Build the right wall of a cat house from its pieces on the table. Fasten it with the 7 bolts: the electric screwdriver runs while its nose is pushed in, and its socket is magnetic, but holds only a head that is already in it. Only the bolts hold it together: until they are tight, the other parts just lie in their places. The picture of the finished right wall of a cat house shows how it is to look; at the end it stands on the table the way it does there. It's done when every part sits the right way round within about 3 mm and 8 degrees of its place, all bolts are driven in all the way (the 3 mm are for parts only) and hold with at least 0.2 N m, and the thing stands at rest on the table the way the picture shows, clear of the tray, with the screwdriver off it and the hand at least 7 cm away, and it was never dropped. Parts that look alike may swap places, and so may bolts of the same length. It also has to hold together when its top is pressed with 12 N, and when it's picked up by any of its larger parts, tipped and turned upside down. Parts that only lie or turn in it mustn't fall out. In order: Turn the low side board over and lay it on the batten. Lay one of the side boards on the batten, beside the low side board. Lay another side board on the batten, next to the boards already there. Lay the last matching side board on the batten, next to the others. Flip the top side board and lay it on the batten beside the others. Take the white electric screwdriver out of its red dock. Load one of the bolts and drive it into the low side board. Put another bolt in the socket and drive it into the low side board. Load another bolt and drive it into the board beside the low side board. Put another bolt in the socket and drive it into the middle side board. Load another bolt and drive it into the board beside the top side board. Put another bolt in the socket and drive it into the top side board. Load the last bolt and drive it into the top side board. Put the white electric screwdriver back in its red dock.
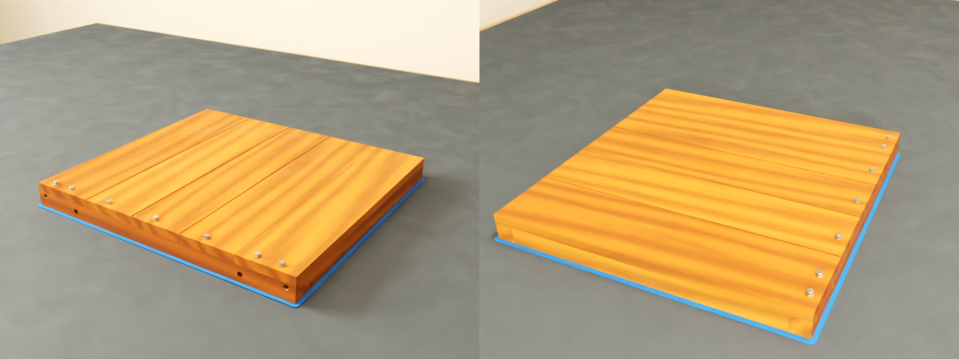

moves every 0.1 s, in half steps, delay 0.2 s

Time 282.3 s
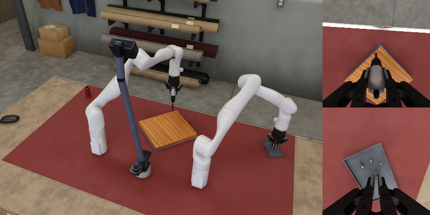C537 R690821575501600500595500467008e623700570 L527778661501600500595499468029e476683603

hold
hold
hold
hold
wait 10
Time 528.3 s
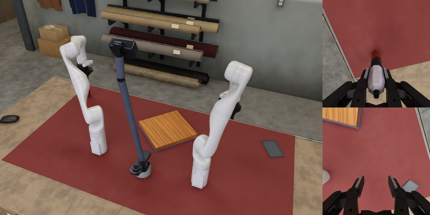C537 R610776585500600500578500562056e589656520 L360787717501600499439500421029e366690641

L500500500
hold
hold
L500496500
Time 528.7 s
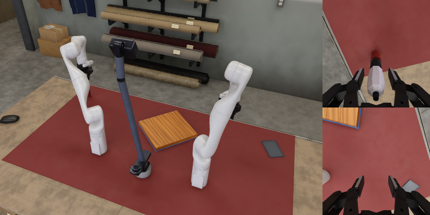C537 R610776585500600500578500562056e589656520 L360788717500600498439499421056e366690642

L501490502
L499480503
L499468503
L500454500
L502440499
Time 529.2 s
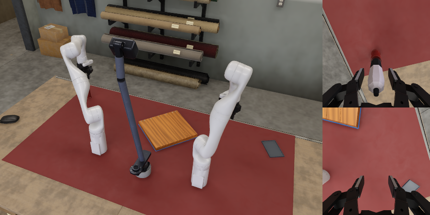C537 R610776585500600500578500562056e589656520 L360785717500600498439499421056e367690641

L502434499
L500440500
L502452499
L500466500
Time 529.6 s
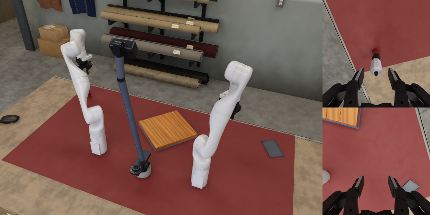C537 R610776585500600500578500562056e589656520 L360774717500600499439499421056e369687640

L500480500
hold
hold
hold
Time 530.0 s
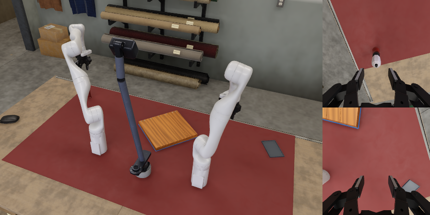C537 R610776585500600500578500562056e589656521 L360766717500600498439499421056e370687640

L500500500
hold
hold
hold
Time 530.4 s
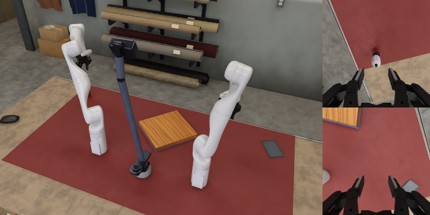C537 R610776585500600500578500562056e589656520 L360766717500600498439499421056e370687640

hold
hold
hold
hold
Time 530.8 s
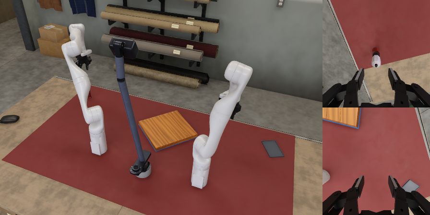C537 R610776585500600500578500562056e589656520 L360766717500600498439499421056e370687640

done
